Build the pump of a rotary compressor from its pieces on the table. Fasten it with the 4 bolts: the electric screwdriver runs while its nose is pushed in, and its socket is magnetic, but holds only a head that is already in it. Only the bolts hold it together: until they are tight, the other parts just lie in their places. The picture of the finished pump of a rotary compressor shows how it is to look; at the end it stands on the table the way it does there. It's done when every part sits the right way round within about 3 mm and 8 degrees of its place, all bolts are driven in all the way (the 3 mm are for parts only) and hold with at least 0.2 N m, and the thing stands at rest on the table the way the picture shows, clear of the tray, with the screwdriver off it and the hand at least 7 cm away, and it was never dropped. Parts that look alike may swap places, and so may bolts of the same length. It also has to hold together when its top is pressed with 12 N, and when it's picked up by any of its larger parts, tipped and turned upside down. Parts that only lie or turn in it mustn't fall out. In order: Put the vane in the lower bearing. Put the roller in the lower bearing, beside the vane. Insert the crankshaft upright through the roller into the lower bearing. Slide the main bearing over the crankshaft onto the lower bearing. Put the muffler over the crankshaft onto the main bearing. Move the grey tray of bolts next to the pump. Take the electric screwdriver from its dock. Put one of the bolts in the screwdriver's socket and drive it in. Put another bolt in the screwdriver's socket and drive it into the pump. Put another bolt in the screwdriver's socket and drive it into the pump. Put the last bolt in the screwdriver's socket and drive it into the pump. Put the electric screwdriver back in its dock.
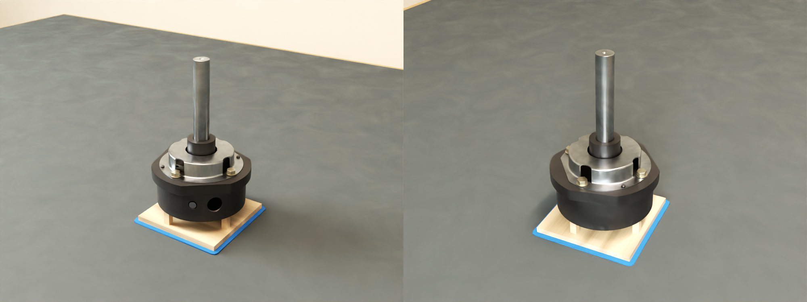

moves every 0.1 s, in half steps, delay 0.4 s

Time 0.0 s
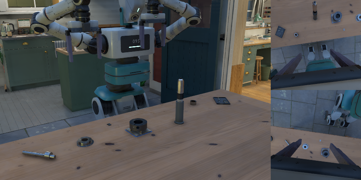C518 R443554543500600500585500553128e383512580 L526548600500600500415500447128e586509635

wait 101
R500492500 L500492500
R500478500e500478500 L500478500e500478500
R500466500e498464499 L500466500e502462501
R500464500 L500464500e503462499
R500476500 L500476500
hold
R500498500
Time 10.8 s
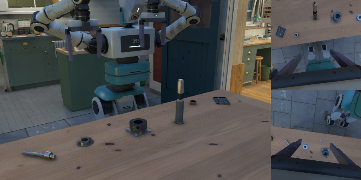C518 R443550543500600500585500553128e383508580 L526545600500600500415500447128e586504635

hold
hold
hold
hold
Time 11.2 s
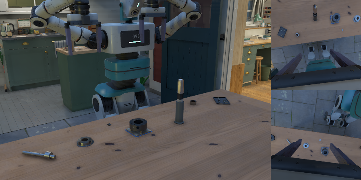C518 R443546543500600501585500553128e384505580 L526541600500600500415500447128e586502635

R497500501 B500500497
R492500503500502500500 L496500498500502500500 B500500490
R484500506500504500500 L490500493500504500500 B500500482
R477500508500506500500 L486500492500506500500 B500500475
R472500510500506500500 L484500491500506500500 B500500468
R474500511500506500500 L484500491500506500500 B500500461
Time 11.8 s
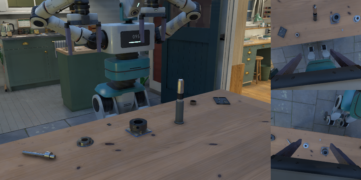C518 R443546543500600500585500553128e383505580 L526541600500600500415500447128e586502634

R474500511500506500500 L483500493500506500500 B500500454
R475500513502506501500e487518510 L485500494500506500500 B500500448
R477500514502506501500e490506519 L485498494500506500500 B500500442
R480500516499506502500e492498525 L486500496500506500500 B500500437
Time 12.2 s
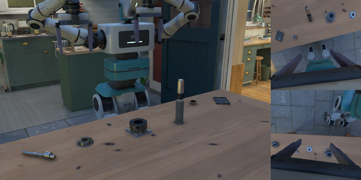C518 R427546549500600500591500541128e371511593 L517541595500600500409500459128e579502622

R483500514499504502500e494496524 L488500497498504499500 B500500432
R486498513500504500500e496496520 L488500497498504499500 B500500428
R488500512502504501500e498496519 L489500500500504500500 B500500425
R489500511502504501500e500496515 L491500501500504500500 B500500423
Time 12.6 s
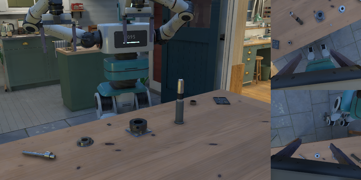C518 R404546564501600500598499521128e358514617 L501541589500600500402500479128e566502604

R492500509e500496515 L494500499 B500500420
R493498510500502500500 L493500501499502502500 B500500418
R496500509e502498510 L495500502 B500500418
R498502504502502501500 L497500501500502500500 B500500418
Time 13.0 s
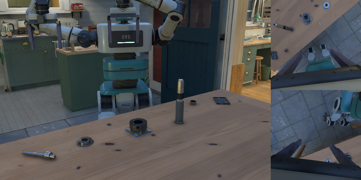C518 R382546587501600500600499495128e351514651 L482541587500600500400500505128e548502587

B500500419
R500498500499500502500 B500500420
R501498498 L503500499 B500500422
R502500494500498500500e497500492 L505500498500498500500 B500500425
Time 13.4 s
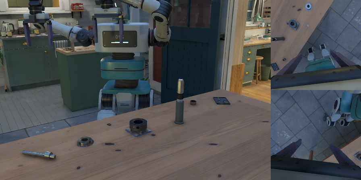C518 R365546617501600500595499469128e353513687 L462541590500600500405500531128e526501573

R502500490 L505500498 B500500429
R501500487502498501500e493498486 L506500496500496500500 B500500433
R501500487502496501500 L507500494 B500500437
R500500485500496500500e489500485 L508500492500496500500 B500500443
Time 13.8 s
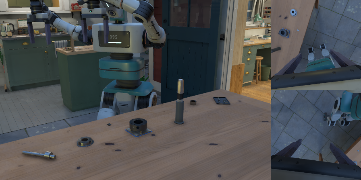C518 R358546643500600499586499449128e359513711 L446541597500600500414500551128e509501567

R500498480500496500500e486502483 L509500493500496500500 B500500448
R499500478500496500500e486498481 L510500491500496500500 B500500454
R497500477500494500500e490492483 L511500489500494500500 B500500461
R498500475500494500500 L511500489500494500500 B500500468
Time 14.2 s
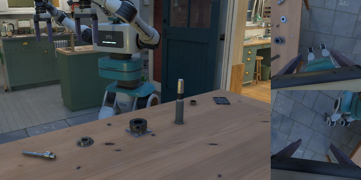C518 R356546670500600500574500433128e372513737 L433541606500600500426500568128e485502562

R499500471500494500500e492484483 L512500488500494500500 B500500475
R497500471500494500500 L512500488500494500500 B500500483
R495500472500494500500 L512500488500494500500 B500500491
R495500472500494500500 L512500488500494500500 B502500497
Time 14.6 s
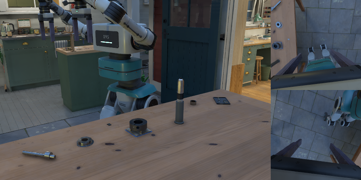C518 R357546682501600500567500426128e380511747 L428541611500600500433500574128e475502561

R497500472500494500500 L512500488500494500500 B511500500
R498500480e494494489 L507500490 B526500500
R495502487498498499500 L501502492503498499500 B540500500
L498502495501498498500 B550500501
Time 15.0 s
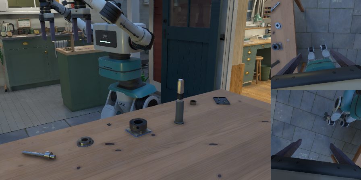C518 R357546682501600500567500426128e382506746 L428541611500600499433500574128e474502558

R497500497 B556500501
R501500498 L500500500500500500500 B558500500
B554500500
B546500500
